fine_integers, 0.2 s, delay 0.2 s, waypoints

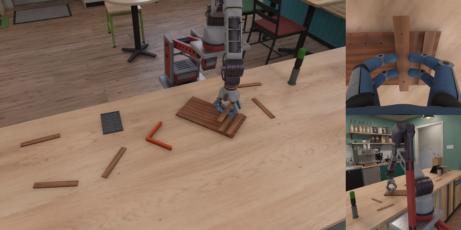R 897 -254 46, 0 0 -100, 81 58 0, 19, tips 18 -18 129, 18 17 130, -18 17 130, -18 -18 130. Base. Camera 1754 -883 928, -70 28 -66, 38 93 0
89716,-25449,4611,-14299,-27925,-49,1895,1842,-1835,12946,1842,1660,12955,-1842,1685,12956,-1842,-1804,12968,0,0,0

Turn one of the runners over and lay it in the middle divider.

89484,-27082,2611,-14491,-27859,-36,432,1842,-1038,12548,1842,266,12247,-1842,484,12354,-1842,-409,12267,23,25,2
